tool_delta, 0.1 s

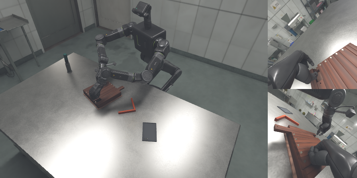R -253 1021 1148, -1 93 -36, -7 -36 -93, 0, tips 34 68 98, 21 43 63, 5 40 64, -10 38 59, -22 37 55. L -283 976 957, 0 100 0, 76 0 65, 13, tips 15 -27 124, 16 -65 125, 6 -44 74, -10 -40 66, -22 -39 59. Base. Camera 1059, 0 68 73, 100 -1 0

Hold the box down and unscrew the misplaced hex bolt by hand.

R498491516502498500500t498488510i500499500m500500500r500500501l500500500 L500499501500500500499t500500500i499499500m500500500r500500500l500500500 B500500500
